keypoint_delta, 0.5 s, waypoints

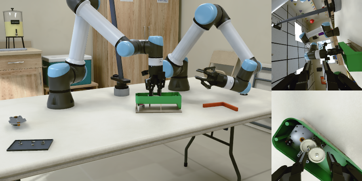R 103 362 1582, 0 100 -1, 74 1 68, 52. L 358 282 1690, -95 -29 -8, -25 92 -31, 30. Camera 452, 0 21 98, 100 0 0

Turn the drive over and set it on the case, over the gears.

R500492500497501498504501504 L500500500
